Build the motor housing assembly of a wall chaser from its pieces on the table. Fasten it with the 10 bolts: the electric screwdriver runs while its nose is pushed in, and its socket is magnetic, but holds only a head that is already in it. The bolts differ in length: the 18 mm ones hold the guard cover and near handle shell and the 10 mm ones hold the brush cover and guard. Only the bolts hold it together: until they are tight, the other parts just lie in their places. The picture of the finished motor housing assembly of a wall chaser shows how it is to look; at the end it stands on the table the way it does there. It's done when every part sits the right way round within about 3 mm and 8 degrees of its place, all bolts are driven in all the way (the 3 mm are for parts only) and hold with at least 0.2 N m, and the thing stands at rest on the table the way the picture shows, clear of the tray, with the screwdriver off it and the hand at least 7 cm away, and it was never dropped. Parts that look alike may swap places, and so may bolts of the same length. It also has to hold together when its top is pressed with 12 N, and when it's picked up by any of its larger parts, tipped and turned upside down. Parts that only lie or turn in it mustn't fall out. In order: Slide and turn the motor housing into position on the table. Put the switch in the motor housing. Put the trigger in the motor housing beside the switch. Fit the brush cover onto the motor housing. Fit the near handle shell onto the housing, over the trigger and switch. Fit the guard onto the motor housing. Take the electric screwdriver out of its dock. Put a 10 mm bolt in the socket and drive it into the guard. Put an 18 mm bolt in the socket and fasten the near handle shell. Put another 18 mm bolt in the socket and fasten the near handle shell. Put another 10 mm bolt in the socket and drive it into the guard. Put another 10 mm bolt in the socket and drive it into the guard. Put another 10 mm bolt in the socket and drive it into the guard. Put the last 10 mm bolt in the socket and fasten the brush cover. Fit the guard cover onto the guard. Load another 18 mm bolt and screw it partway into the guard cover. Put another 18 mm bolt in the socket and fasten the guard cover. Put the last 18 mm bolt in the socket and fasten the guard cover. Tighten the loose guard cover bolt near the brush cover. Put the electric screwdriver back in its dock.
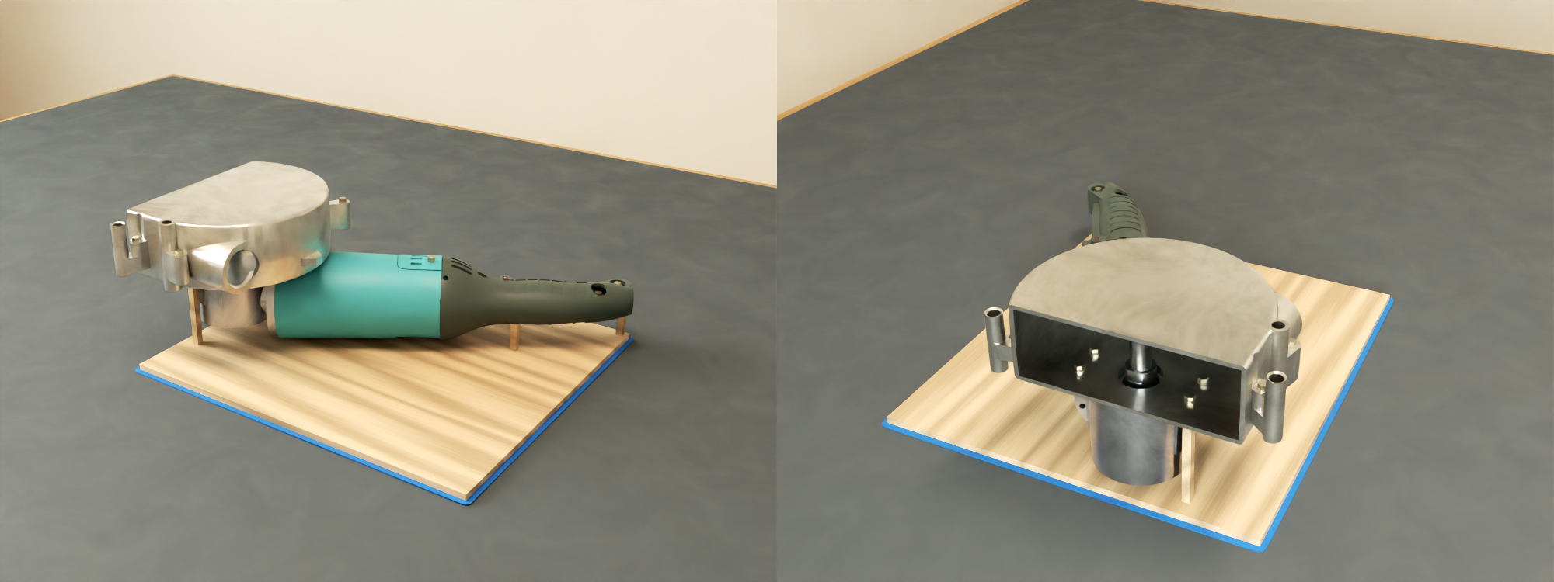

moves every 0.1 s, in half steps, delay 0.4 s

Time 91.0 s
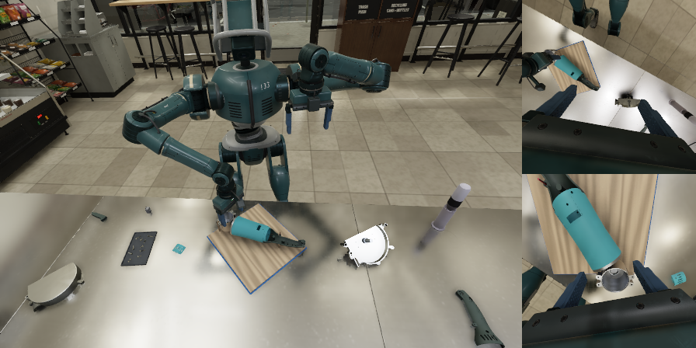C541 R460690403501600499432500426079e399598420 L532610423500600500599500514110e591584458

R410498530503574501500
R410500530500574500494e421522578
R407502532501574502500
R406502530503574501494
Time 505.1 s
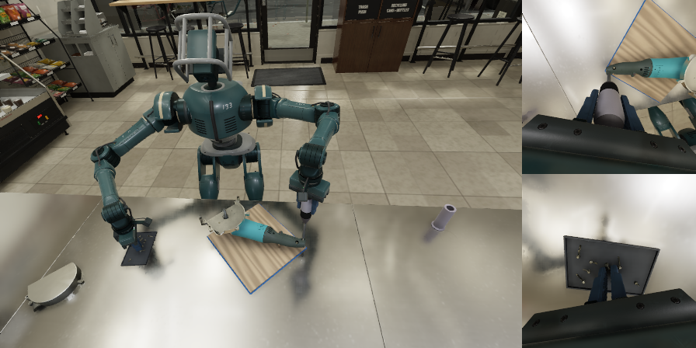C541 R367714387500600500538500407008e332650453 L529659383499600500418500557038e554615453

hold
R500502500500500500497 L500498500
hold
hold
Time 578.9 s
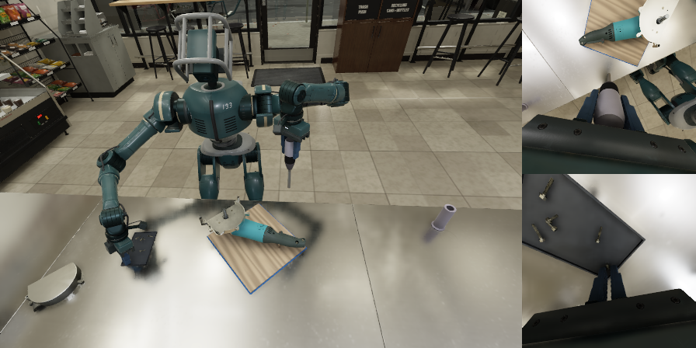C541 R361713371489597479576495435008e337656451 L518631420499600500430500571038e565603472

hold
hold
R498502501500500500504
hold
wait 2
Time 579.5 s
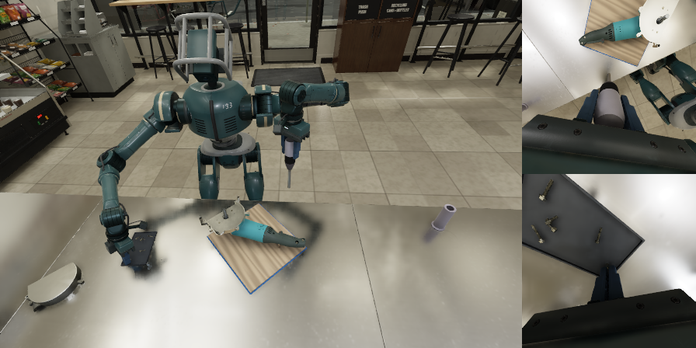C541 R361713371489597479576494435003e337656451 L518631420499600500429500571038e565603472

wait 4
Re496484495
hold
hold
hold
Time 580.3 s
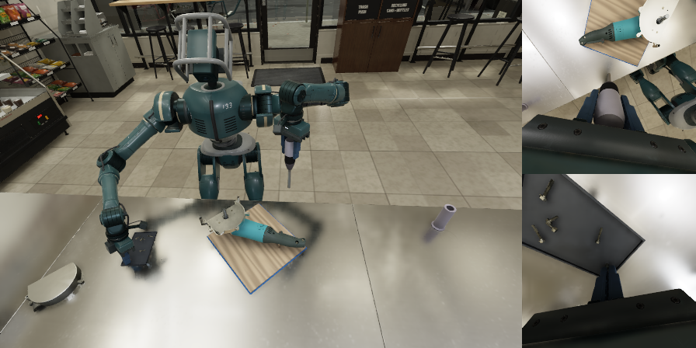C541 R361713371489597479576494435002e336656451 L518631420499600500429500571038e565603472

hold
hold
hold
hold
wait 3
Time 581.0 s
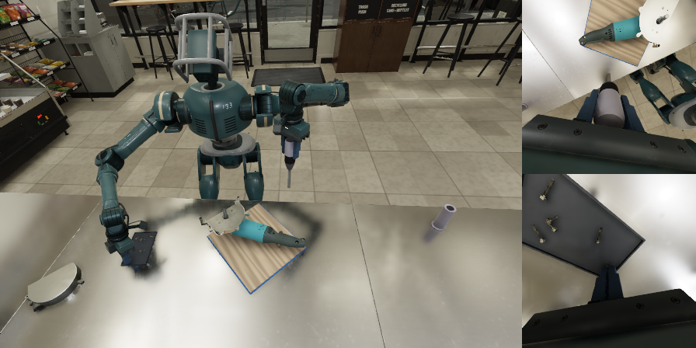C541 R361713371489597479576494435002e336654451 L518631420499600500430500571038e565603472

hold
R500498500
R500492500
R500478500
R503464503501500497500
R516448510507500492500
R529438520516500486500
R546434534525502478500
R563436546534502469500
R580446554540502462500
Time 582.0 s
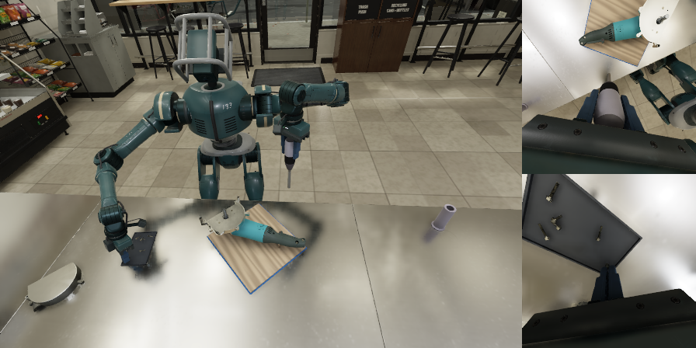C541 R361709371490597479576494435002e335652451 L518631420499600500430500571038e565603472

R591458559544502458500
R598468565547500459500
R603474572547500459500
R602478574547502459500e522522490
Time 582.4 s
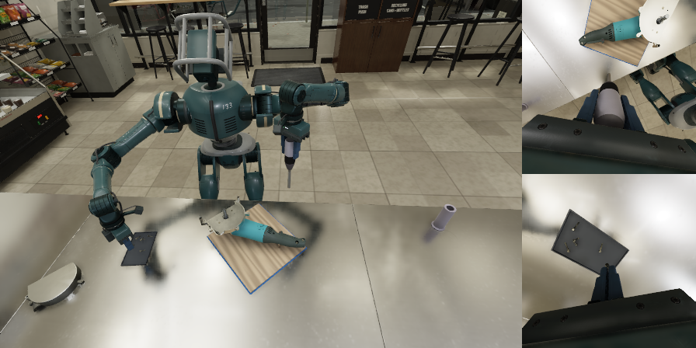C541 R370696378505600496574493433002e336648449 L518631420499600500429500571038e565603472

R600482575549502458500
R599484571548500460500e522532496
R594486567546500461500
R581488557541500466500
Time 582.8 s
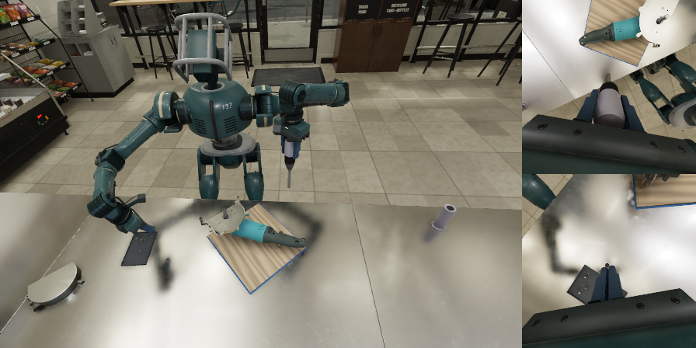C541 R390689391533591527572494431002e342650445 L518631420499600500429500571038e565603472

R567492546535500471500
R545496532524500480500
R528498518515500489500
R513500509508500494500
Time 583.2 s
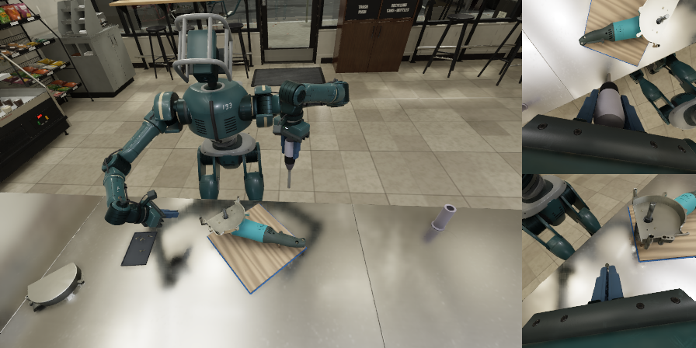C541 R411686406556564553570498429002e346657444 L518631420499600500429500571038e565604472

R506500504
hold
R500500500
hold
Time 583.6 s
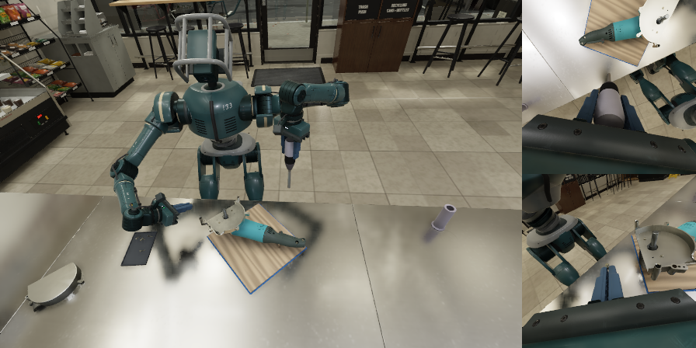C541 R421684414564544563570500429002e350663445 L518631420499600500430500571038e565604472

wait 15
L492496502
L478496501
L455496498e480478481
L432494496
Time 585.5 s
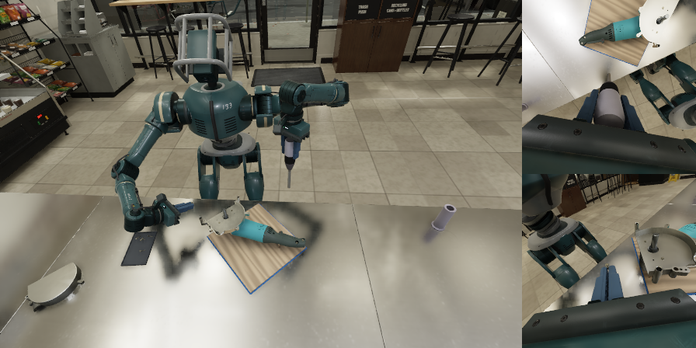C541 R422685414564542564570501429002e350664445 L518631420499600500429500571038e565604472

L410490495500502500500
L396490495
L390488495500502500500
L388488496e427462452
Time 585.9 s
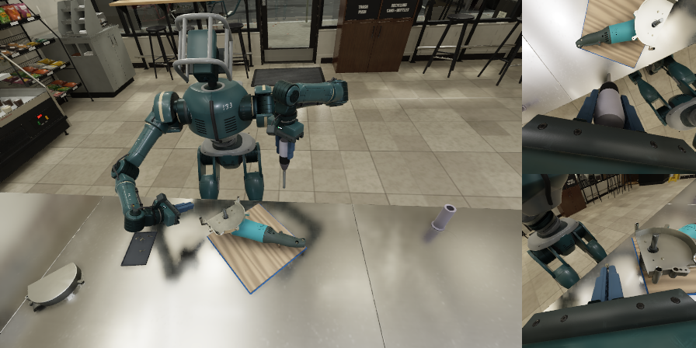C541 R422684414564542564570501429002e350664445 L512631420499600500429500571038e563602470

L386490495500502500500
L387490493
L391492493
L391494493499502503500e414478467
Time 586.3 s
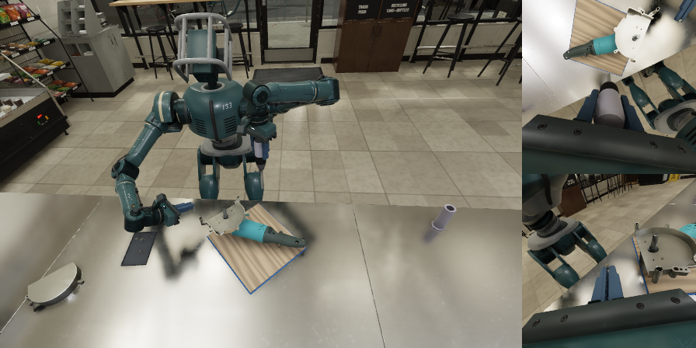C541 R422685414564542564570501429002e350664445 L490629419500600500430500572038e552595460

L392496495
L391498497500502500500
L389500498
L390504495
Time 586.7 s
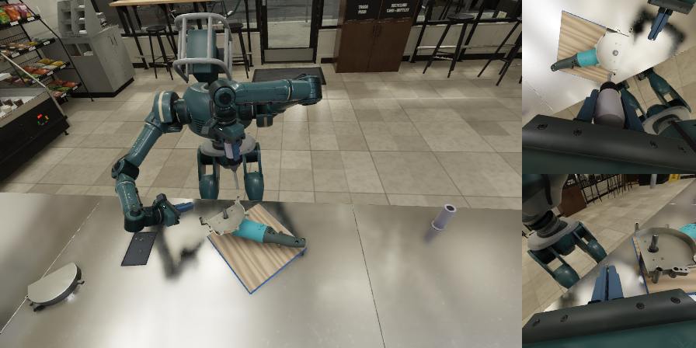C541 R422685414564542564570501429002e350664445 L467628417500600500431500572038e535589450

L399512496498502501500
L410520495
L429526495
L450532497
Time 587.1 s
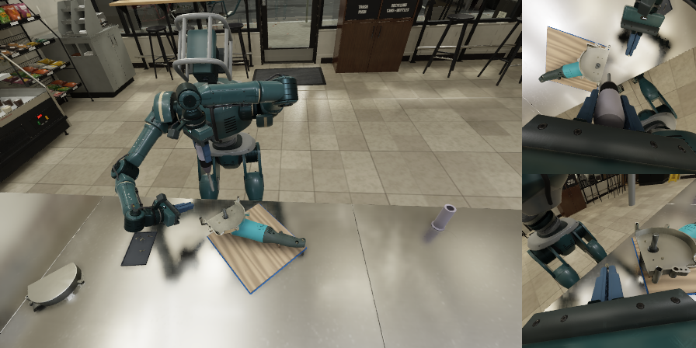C541 R422685414564542564570501429002e350664445 L443628416500600501432500573038e514586444

L471534498e478510495
L487530500
L495522503
L499514503
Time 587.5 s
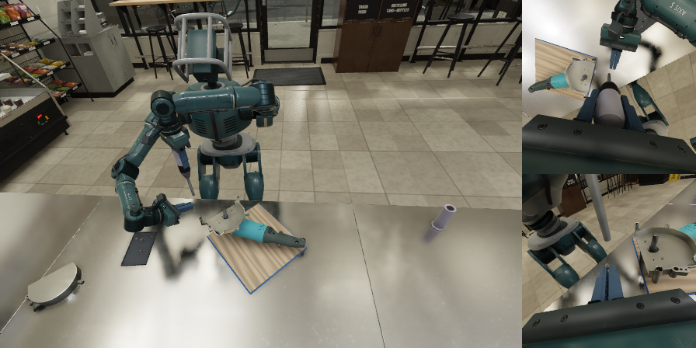C541 R422685414564542564570501429002e350664445 L425633415500600500433500574038e496588442

hold
R500498500
L500498500
hold
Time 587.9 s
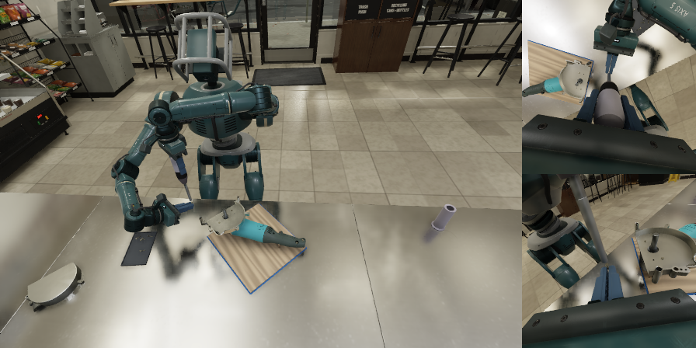C541 R422685414564542564570501429002e351663445 L422639415500600500433500574038e493590441

hold
hold
hold
hold
hold
